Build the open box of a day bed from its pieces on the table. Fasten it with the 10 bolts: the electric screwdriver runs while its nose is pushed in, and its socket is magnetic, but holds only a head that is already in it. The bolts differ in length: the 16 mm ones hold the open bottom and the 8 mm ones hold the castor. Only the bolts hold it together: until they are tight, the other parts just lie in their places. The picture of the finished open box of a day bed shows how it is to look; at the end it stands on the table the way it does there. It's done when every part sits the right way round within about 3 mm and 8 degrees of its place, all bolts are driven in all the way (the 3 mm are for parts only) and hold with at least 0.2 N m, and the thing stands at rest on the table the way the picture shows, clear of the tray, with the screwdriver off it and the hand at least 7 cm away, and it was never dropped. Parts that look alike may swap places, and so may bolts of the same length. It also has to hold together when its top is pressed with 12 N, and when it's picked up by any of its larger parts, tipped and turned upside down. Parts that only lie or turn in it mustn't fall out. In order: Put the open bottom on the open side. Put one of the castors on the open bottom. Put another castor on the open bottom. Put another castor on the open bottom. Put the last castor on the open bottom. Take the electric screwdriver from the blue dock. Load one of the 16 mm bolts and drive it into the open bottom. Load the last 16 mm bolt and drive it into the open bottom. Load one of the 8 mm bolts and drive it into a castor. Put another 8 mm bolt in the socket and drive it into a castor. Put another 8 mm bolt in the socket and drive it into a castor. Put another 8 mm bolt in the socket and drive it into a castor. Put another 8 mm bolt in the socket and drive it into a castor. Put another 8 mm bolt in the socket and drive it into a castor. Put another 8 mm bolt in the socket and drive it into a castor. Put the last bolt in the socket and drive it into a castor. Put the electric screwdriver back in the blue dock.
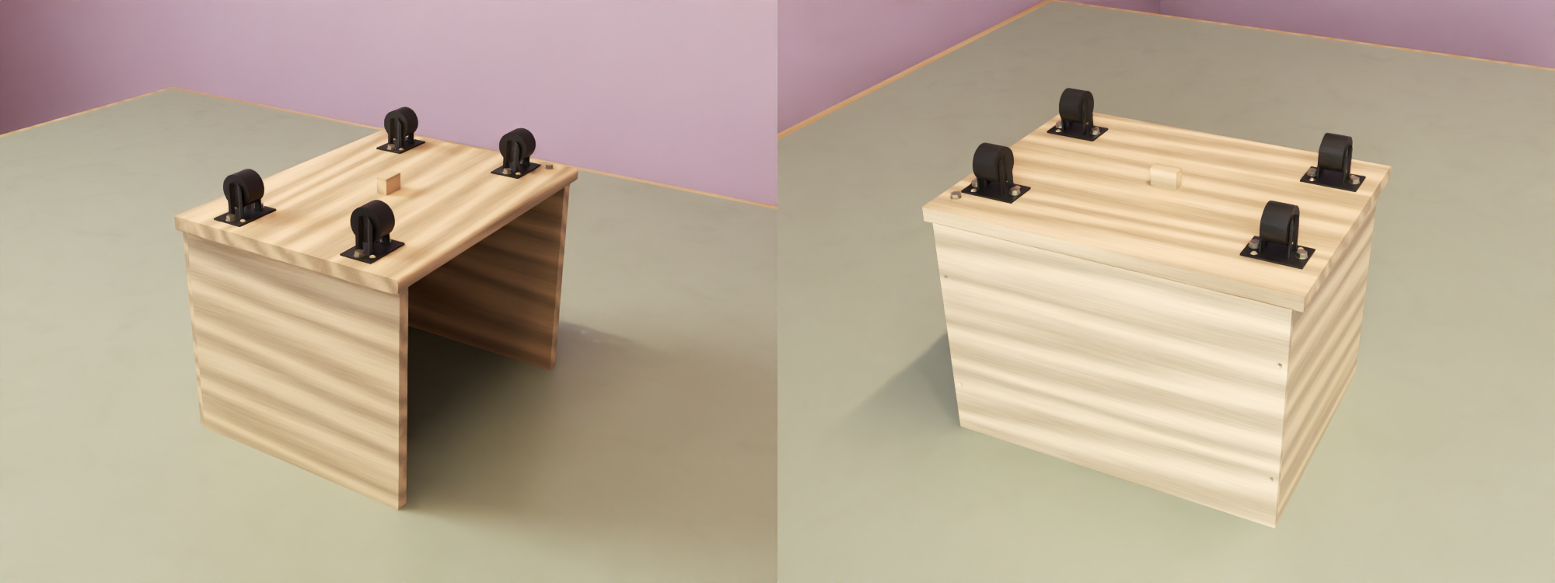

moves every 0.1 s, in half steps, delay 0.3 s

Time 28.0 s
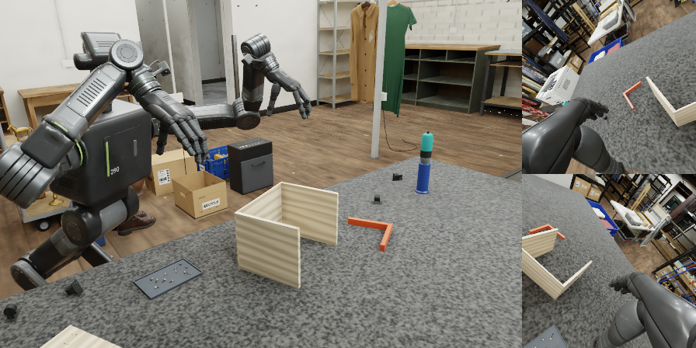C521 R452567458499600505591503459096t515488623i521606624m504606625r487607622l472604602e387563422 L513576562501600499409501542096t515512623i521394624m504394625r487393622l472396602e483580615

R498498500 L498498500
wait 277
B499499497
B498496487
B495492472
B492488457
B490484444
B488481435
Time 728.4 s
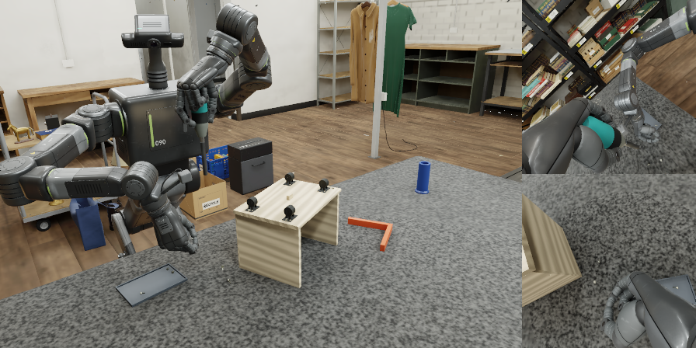C521 R451630477541559570515571431000t518539606i520552607m507544566r490542559l478541554e352584473 L469558470499600499588501548029t515480624i523436626m506436625r490457556l478458551e494536549

R508472500553554515500
R508472500553552517500
R509470502555550518500 Lt501474493
R511470504557550518500
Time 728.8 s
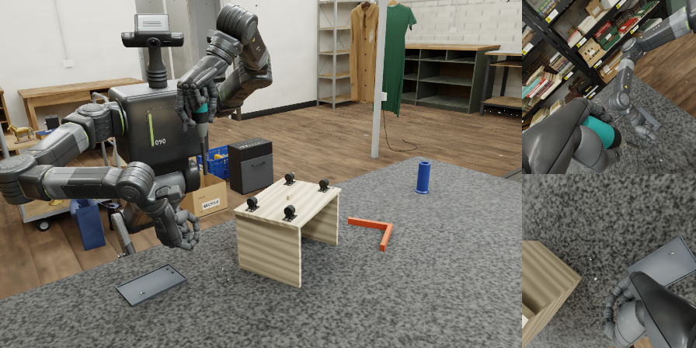C521 R454624477563538567488591460000t518539606i520552607m507544566r490542559l478541554e353583473 L469558470499600499588501548029t515480624i523436626m506436625r490457556l478458551e494535549

R512470506560548519500
R512468506560548521500
R511468504563546523500
R511468504565544522500
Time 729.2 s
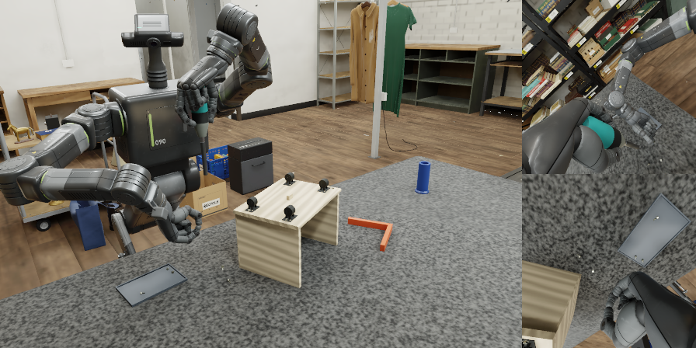C521 R457618476581524554470595503000t518539606i520552607m507544566r490542559l478541554e354584473 L469558470499600499588501548029t515480624i523436626m506436625r490457556l478458551e494535549

R513470503565540522500
R513468505566538522500
R515466503566534522500
R513464501566532522500e508504498
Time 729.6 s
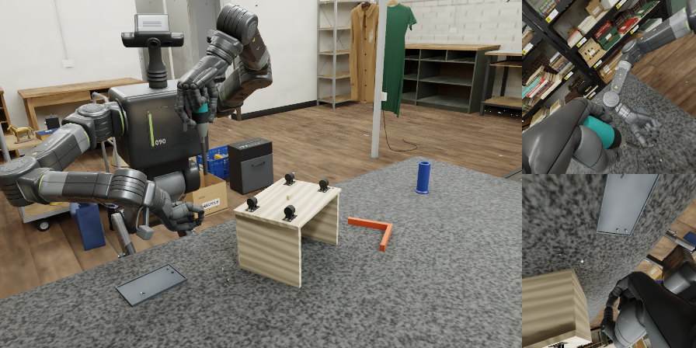C521 R460611475592518535465579550000t518539606i520552607m507544566r490542559l478541554e354585473 L469558470499600499588501548029t515480624i523436626m506436625r490457556l478458551e494535549

R512464499568528521500
R513462501566524522500
R513460501560520519500
R511460502542514513500 Lt500474492
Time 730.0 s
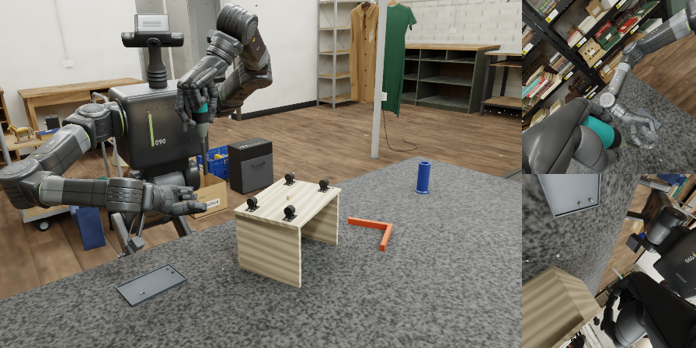C521 R463605474596520521472543586000t518539606i520552607m507544566r490542559l478541554e356586473 L469558470499600499588501548029t515480624i523436626m506436625r490457556l478458551e494535549

R506468501526508506500
R503480503
Lt501474493
hold
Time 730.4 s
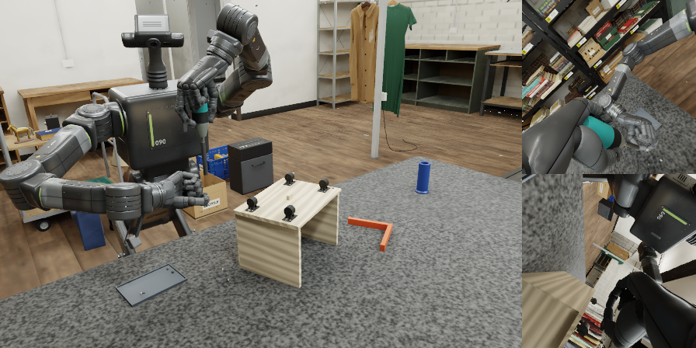C521 R466599472595526516482504598000t518539606i520552607m507544566r490542559l478541554e357587473 L469558470499600499588501548029t515480624i523436626m506436625r490457556l478458551e494535549

L501498504
L501506504
L499514506
L499520506
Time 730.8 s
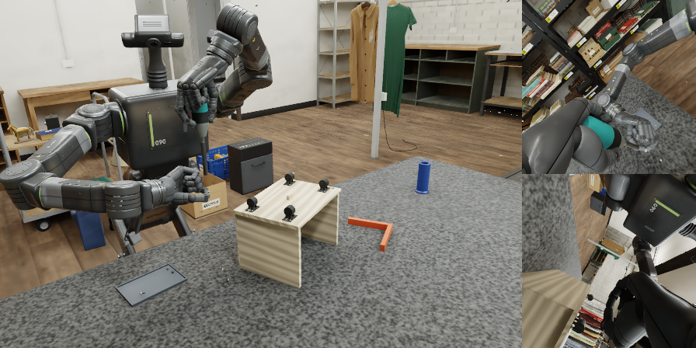C521 R466597472595526517483499599000t518539606i520552607m507544566r490542559l478541554e357586473 L469558470499600499588501548029t515480624i523436626m506436625r490457556l478458551e494535549

L499518504
L499514504
L499508504
L501506504
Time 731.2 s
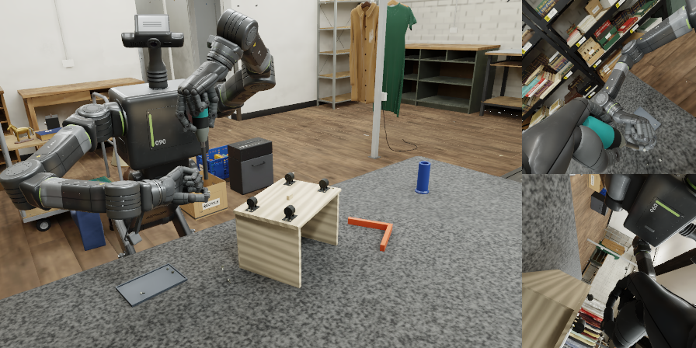C521 R466597472595525517483499599000t518539606i520552607m507544566r490542559l478541554e357587473 L469561471499600499588501548029t515480624i523436626m506436625r490457556l478458551e497536549

L501504504
Rt500502499 L501502504
hold
hold
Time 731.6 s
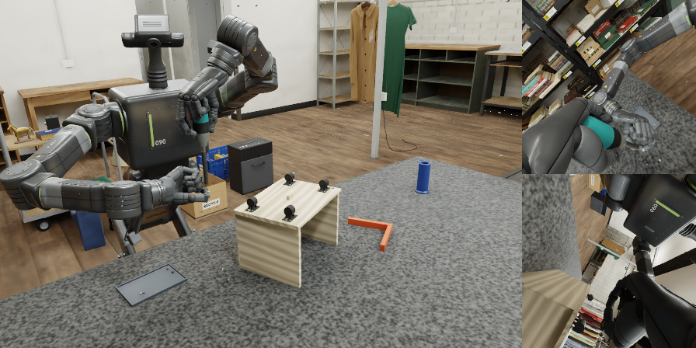C521 R466597472595525517483499599000t518539606i520552607m507544566r490542559l478541554e357587473 L469564470499600499588501548029t515480624i523436626m506436625r490457556l478458551e498538550

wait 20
R500496502502500498500
R500498502502500491500
R500498502505500485500
R500500502506500480500
R500500502506500482500
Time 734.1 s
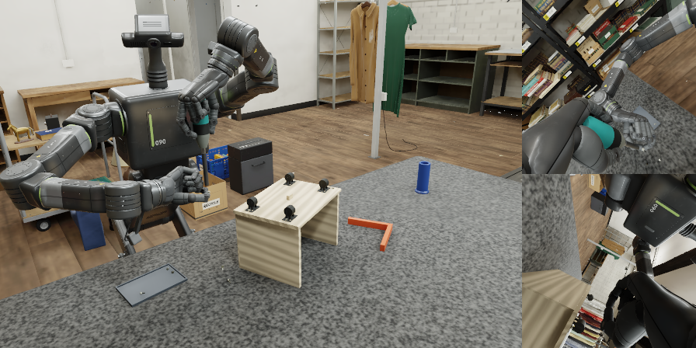C521 R466597472595525517483499599000t518539606i520552607m507544566r490542559l478541554e357587473 L469564470499600499588501548029t515480624i523436626m506436625r490457556l478458551e499539550

R501500504504500489500
hold
hold
hold
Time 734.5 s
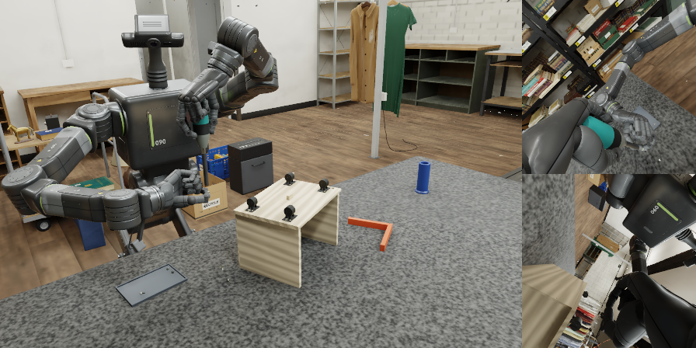C521 R466596472597514517483497598000t518539606i520552607m507544566r490542559l478541554e357591474 L469564470499600499588501548029t515480624i523436626m506436625r490457556l478458551e499539550

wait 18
L501498504
L501502504
L501508504
L499510506
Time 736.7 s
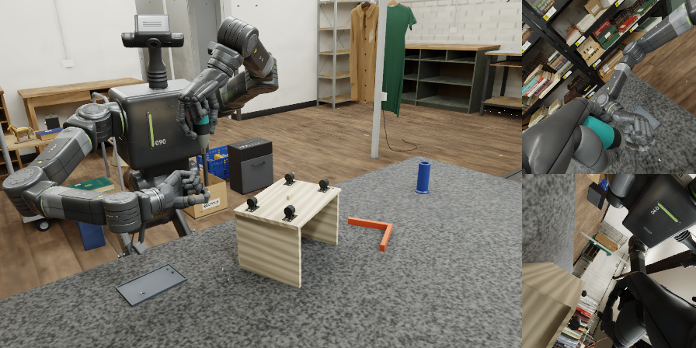C521 R466597472598512517483497598000t518539606i520552607m507544566r490542559l478541554e357592474 L469564470499600499588501548029t515480624i523436626m506436625r490457556l478458551e499539550

L499510506
hold
L501498504
hold
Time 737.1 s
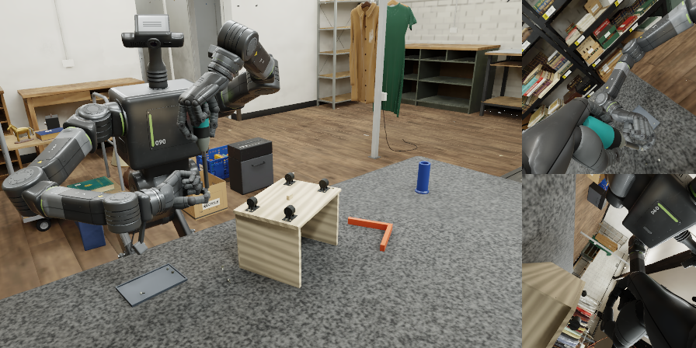C521 R466597472598512517483497598000t518539606i520552607m507544566r490542559l478541554e357592474 L469567471499600499588501548029t515480624i523436626m506436625r490457556l478458551e500540550

hold
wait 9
Rt500506498i501494497m500500501 L501496506
Rt501511494i502489493m499500500 L500498510
Rt501514492i502487491m500500499r500501498l500500499 L501500514
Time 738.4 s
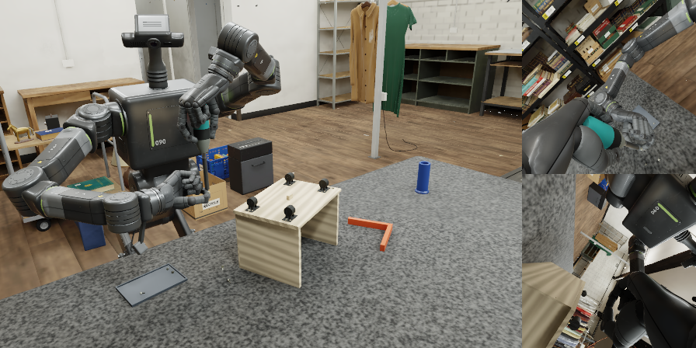C521 R466597472598512517483497598000t518539606i520552607m507544566r490542559l478541554e357592474 L469567471499600499588501548029t515480624i523436626m506436625r490457556l478458551e501540550

Rm500500497l500500498 L502500516e512496509
R500496502t502514491i503486490r500501498 L503500512
Rr500501498l500501498 L502500508
L501504504
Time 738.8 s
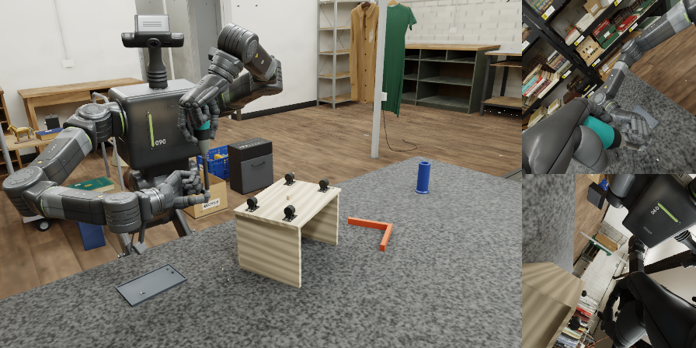C521 R466597472598512517483497598000t518540606i519552608m507545566r490542558l478541553e357592474 L469568472499600499588501548029t515480624i523436626m506436625r490457556l478458551e502541551

Rm500501499 L502502500
L502502500
L498502502
L499502504
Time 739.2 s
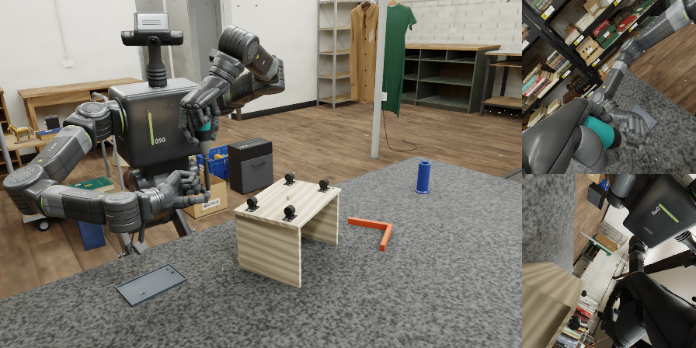C521 R466596472598512517483497598000t518540606i519552608m507545564r490543556l478542551e357591474 L470569473499600499588501548029t515480624i523436626m506436625r490457556l478458551e504540552

L499502504m500511495
L501496504
hold
hold
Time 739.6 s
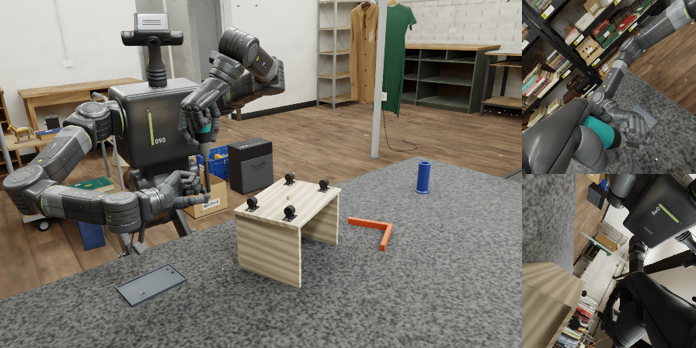C521 R466597472598512517483497598000t518540606i519552608m507545563r490543556l478542551e357591474 L470570472499600499588501548029t514480624i523436626m506436625r490457556l478458551e504541552

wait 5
Rt501514491 L501498506
L501498506500494500500
L501498504500482500500
L500498502500470500500
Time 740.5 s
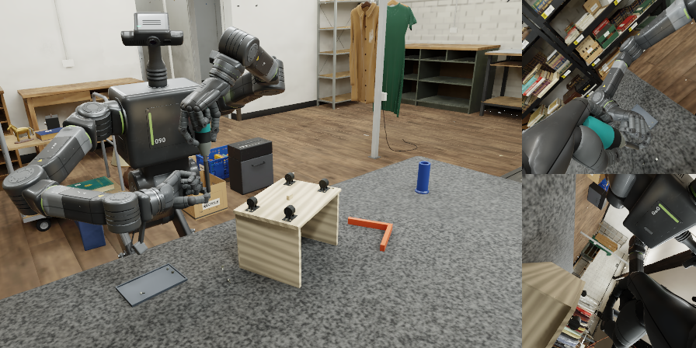C521 R466596472598512517483497598000t518540606i519552608m507545563r490543556l478542551e357591474 L470569472499600499588501548029t514480624i523436626m506436625r490457556l478458551e504541552

L502496502500464500500
L502496502500462500500
L502498502500462500500
L500498502500468500500i498514495
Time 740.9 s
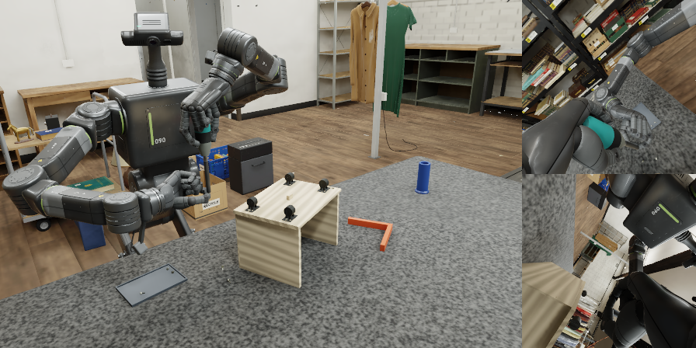C521 R466597472598512517483497598000t518540606i519552608m507545563r490543556l478542551e357591474 L470570473499600499581501559029t514480624i523436626m506436625r490457556l478458551e506540553

L501498504500480500500
L501496504
L503490503t502474493
L503488503
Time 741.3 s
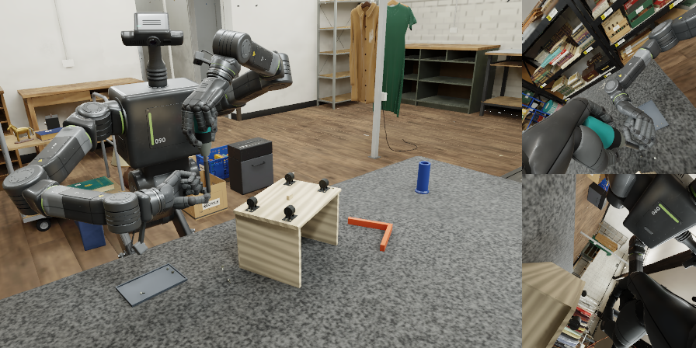C521 R466596472598512517483497598000t518540606i519552608m507545563r490543556l478542551e357591474 L470570474500600499565501576029t514480624i523436626m506436625r490457556l478458551e509538557

L501488504e494490501
hold
hold
hold
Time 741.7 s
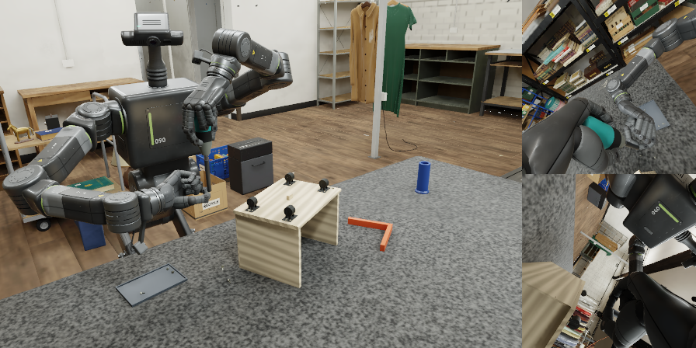C521 R466596472598512517483497598000t518540606i519552608m507545563r490543556l478542551e357591474 L470569474500600499564501577029t514480624i523436626m506436625r490457556l478458551e509537557

hold
hold
L499502504
L499504504500496500500
L501504504500482500500
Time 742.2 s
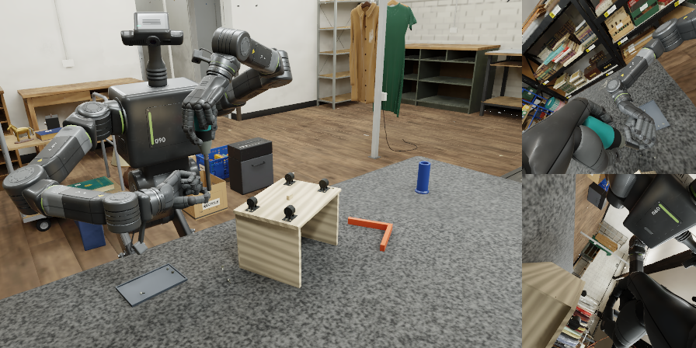C521 R466596472598512517483497598000t518540606i519552608m507545563r490543556l478542551e357591474 L470569474500600499564501577029t514480624i523436626m506436625r490457556l478458551e509536558

L502498502500470500500
L501498504500464498500
L501498504500464498500
L500498502500462500500
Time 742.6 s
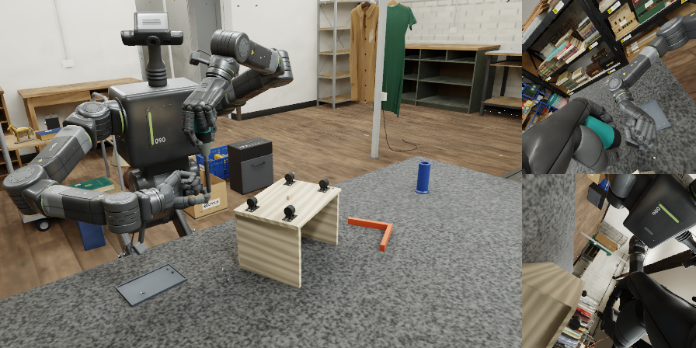C521 R466597472598512518483497598000t518540606i519552608m507545563r490543556l478542551e357591474 L469570474500600499559501581029t514480624i523436626m506436625r490457556l478458551e509536558

L502498502500468500500e492476510
L501498504500480500500m500511496
L499496504
L501490504
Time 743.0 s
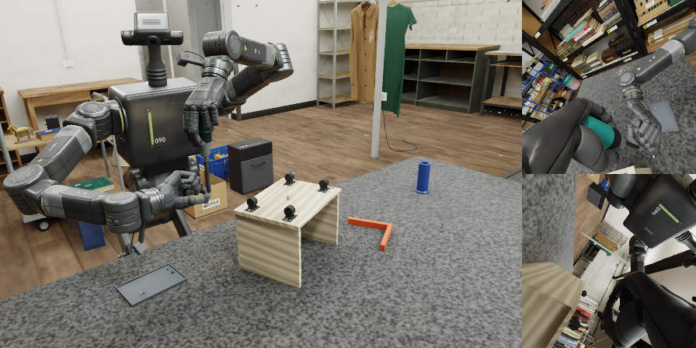C521 R466597472598512518483497598000t518540606i519552608m507545563r490543556l478542551e357591474 L469570476500600499537501593029t515480624i523436626m506436625r490457556l478458551e509532561

L501488504
hold
L499492504
hold
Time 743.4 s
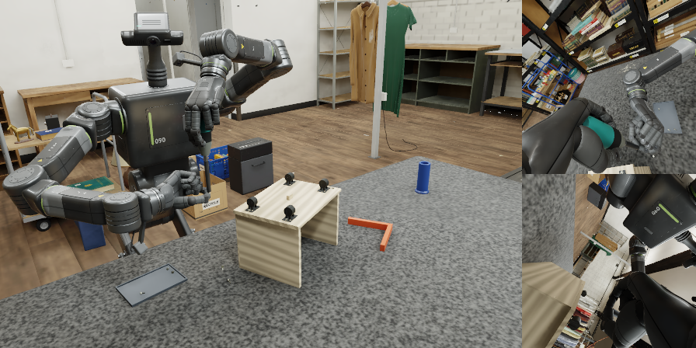C521 R466596472598512517483497598000t518540606i519552608m507545563r490543556l478542551e357591474 L469569476500600499532501595029t515480624i523436626m506436625r490457556l478458551e508529562

hold
Rt500514491 L501494504
L501496504
L501500504
L501504504500496500500
L502504502500484500500
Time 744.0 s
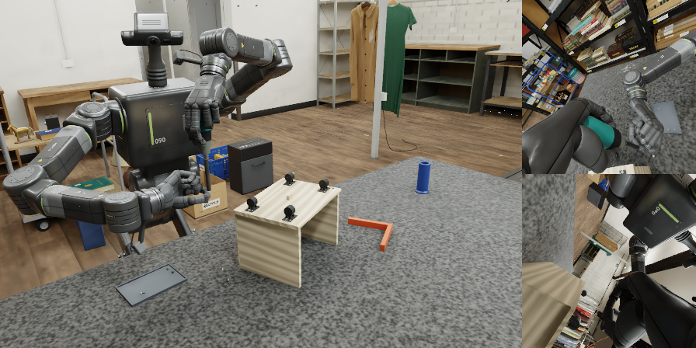C521 R466596472598512517483497598000t518540606i519552608m507545563r490543556l478542551e357591474 L469569476500600499532500595029t515480624i523436626m506436625r490457556l478458551e508529562

L502500502500472500500
L500498502500464498500
L501496504500462498500e479470507
L501496504500462500500
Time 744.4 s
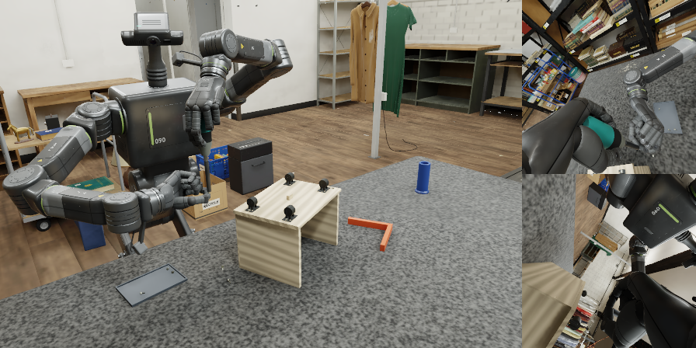C521 R466597472598512517483497598000t518540606i519552608m507545563r490543556l478542551e357591474 L469569476500600499528500596029t515480624i523436626m506436625r490457556l478458551e508529562

L502498502500466500500t502474493
L502498502500478500500
hold
L501492504
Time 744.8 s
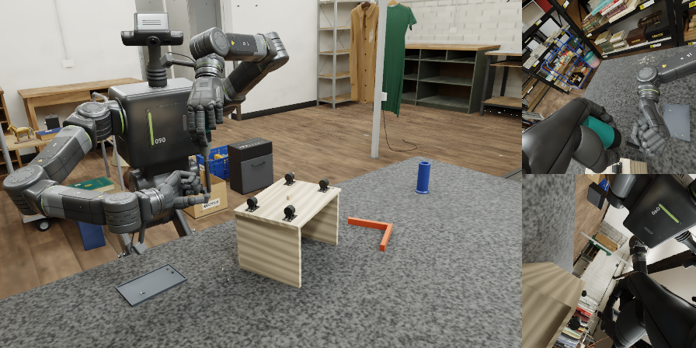C521 R466597472598512518483497598000t518540606i519552608m507545563r490543556l478542551e357591474 L468569477501600499504500600029t515480624i523436626m506436625r490457556l478458551e505524563

L501488504
hold
hold
hold
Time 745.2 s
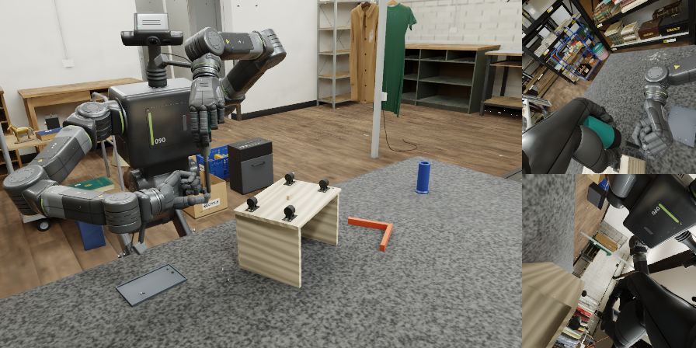C521 R466597472598512518483497598000t518540606i519552608m507545563r490543556l478542551e357591474 L467569477501600500494500600029t515480624i523436626m506436625r490457556l478458551e503522563

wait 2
L501496504
L501502504
L501504504500504500500
L499504504500516500500
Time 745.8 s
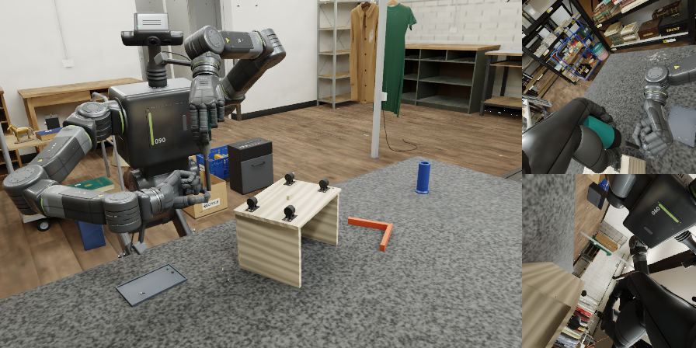C521 R466596472598512517483497598000t518540606i519552608m507545563r490543556l478542551e357591474 L467569477501600500495500600029t515480624i523436626m506436625r490457556l478458551e503522563

L499500504500530500500e516516498
L499498504500536500500
L499496504500538500500
L499498504500538500500
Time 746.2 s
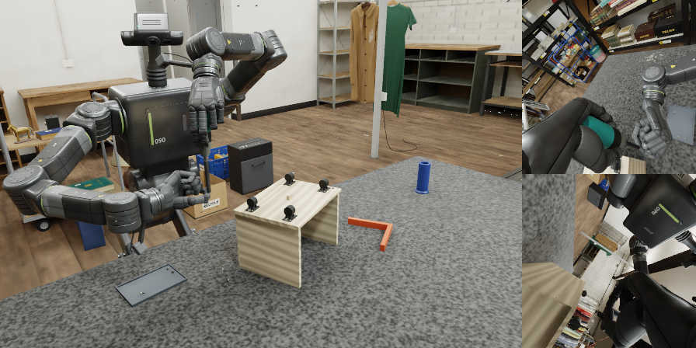C521 R466597472598512517483497598000t518540606i519552608m507545563r490543556l478542551e357591474 L467570477501600500501500600029t515480624i523436626m506436625r490457556l478458551e504523563

L499498504500534500500
L499498504500520500500
L499498506500508500500
L499492506
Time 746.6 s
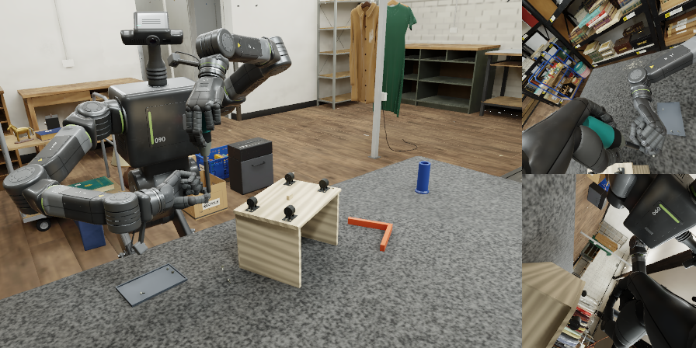C521 R466597472598512517483497598000t518540606i519552608m507545563r490543556l478542551e357590475 L468570476501600499526501597029t515480624i523436626m506436625r490457556l478458551e507527562

L501488506
L501488504
hold
hold
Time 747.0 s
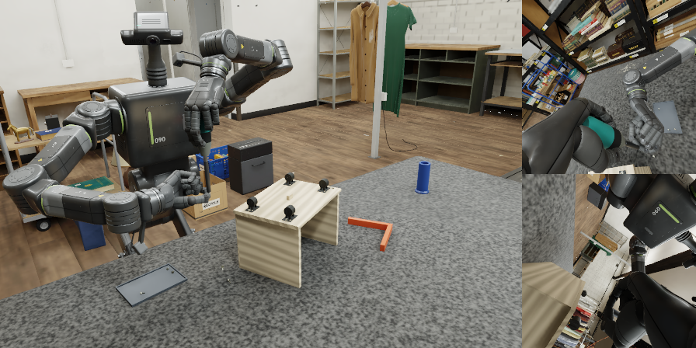C521 R466596472598512518483497598000t518540606i519552608m507545563r490543556l478542551e357590475 L469569476501600499532501595029t515480624i523436626m506436625r490457556l478458551e509529562

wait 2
L501498504
L501502504
L499506504500504500500
L499502504500516500500
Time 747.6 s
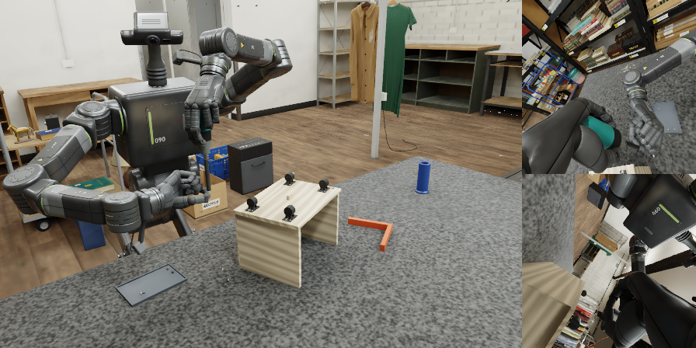C521 R466596472598512517483497598000t518540606i519552608m507545563r490543556l478542551e357590475 L469569476501600499532500595029t515480624i523436626m506436625r490457556l478458551e508529562

L499500504500528500500
L501498504500536500500
L499498504500538500500
L499498506500538500500e497522486
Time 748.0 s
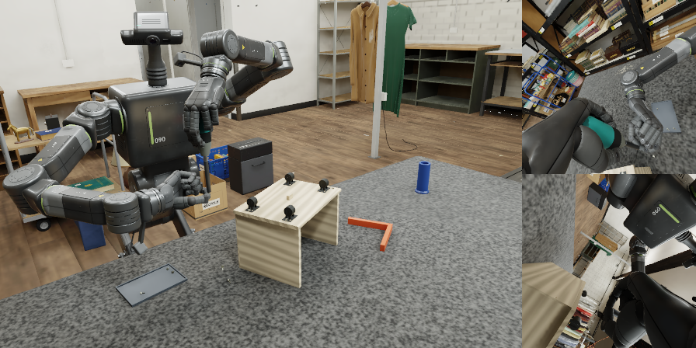C521 R466597472598512518483497598000t518540606i519552608m507545563r490543556l478542551e357590475 L469569476501600499538501593029t515480624i523436626m506436625r490457556l478458551e509530561

L499498506500534500500
hold
L501494504500508500500
L501490504
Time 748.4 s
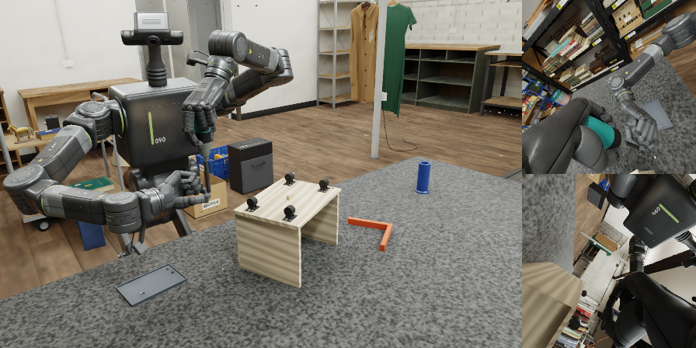C521 R466596472598512518483497598000t518540606i519552608m507545563r490543556l478542551e357591475 L469570474500600499559501580029t515480624i523436626m506436625r490457556l478458551e509535559

L501486504
hold
hold
hold
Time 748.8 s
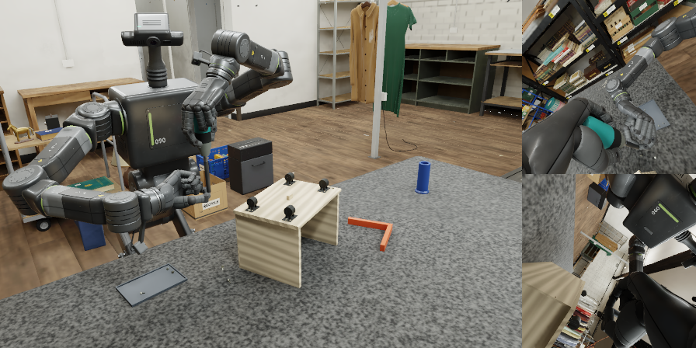C521 R466596472598512517483497598000t517540606i519552608m507545563r490543556l478542551e357591474 L470569474500600499564501577029t515480624i523436626m506436625r490457556l478458551e509536558

hold
hold
hold
L501500504
L501504504500502500500
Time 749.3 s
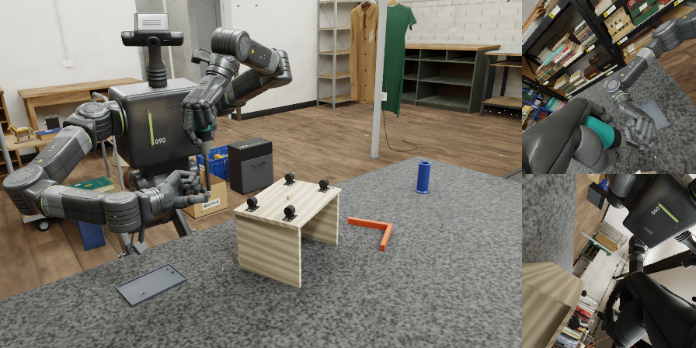C521 R466596472598512517483497598000t517540606i519552608m507545563r490543556l478542551e357591474 L470568474500600499564501577029t515480624i523436626m506436625r490457556l478458551e508536558

L501504506500514500500
L499500506500528500500
L499498504500536500500
L499498504500538500500
Rt502514492 L499498506500538500500
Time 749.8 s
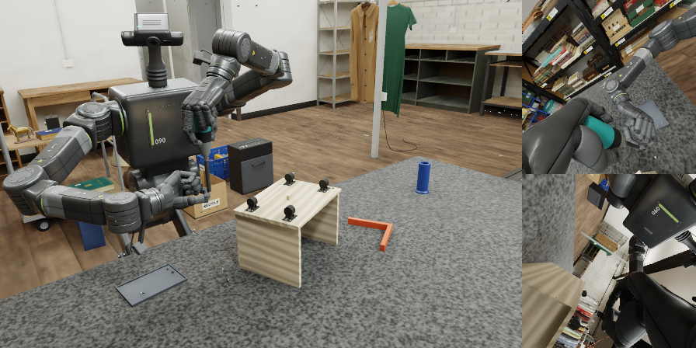C521 R466597472598512517483497598000t517540606i519552608m507545563r490543556l478542551e357591474 L470569474500600499568501573029t515480624i523436626m506436625r490457556l478458551e509537557

L499498506500534500500
L499498506500522500500
hold
L501494506
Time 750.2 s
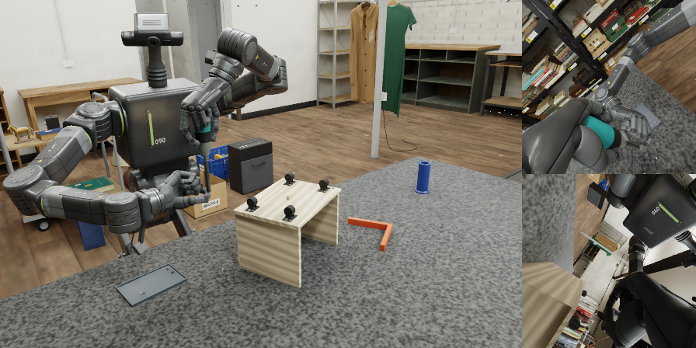C521 R466597472598512517483497598000t517540606i519552608m507545563r490543556l478542551e357591474 L470569473499600498584501554029t515480624i523436626m506436625r490457556l478458551e506541553

Ri503485489 L501490506
hold
L501492504
Le494492499
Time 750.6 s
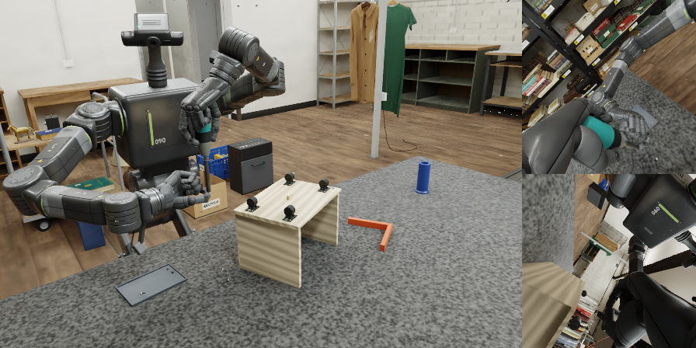C521 R466596472598512517483497598000t517540606i519552608m507545563r490543556l478542551e357591474 L470569472499600499588501548029t515480624i523436626m506436625r490457556l478458551e504542552

Li499513496
hold
Lt501474493
hold
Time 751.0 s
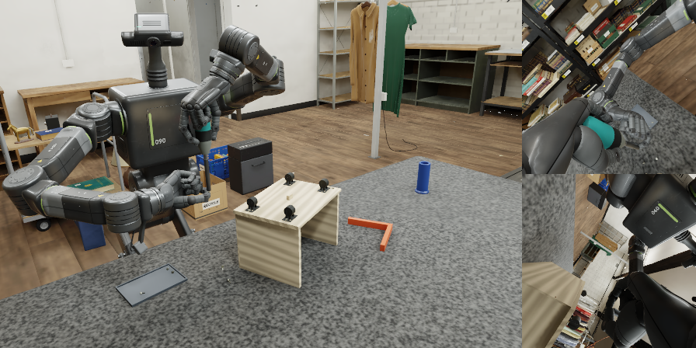C521 R466596472598512517483497598000t517540606i519552608m507545563r490543556l478542551e357591474 L470569472499600499588501548029t515480624i524436626m506436625r490457556l478458551e504541552

hold
hold
hold
hold
L499494504
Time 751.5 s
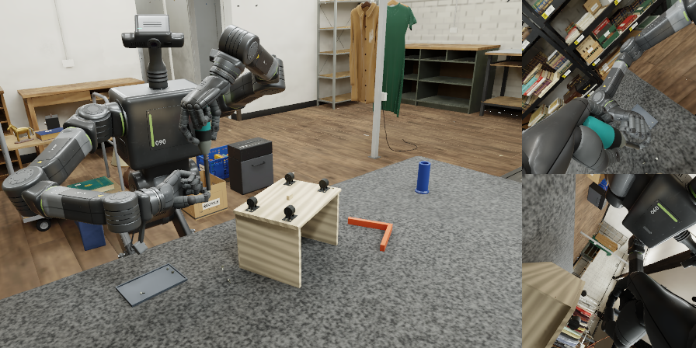C521 R466596472598512517483497598000t517540606i519552608m507545563r490543556l478542551e357592474 L470569472499600499588501548029t515480624i525436626m506436625r490457556l478458551e504540552

L499488504
L501480504t502474493
L501474504
L499470506
L499470506
L499472504
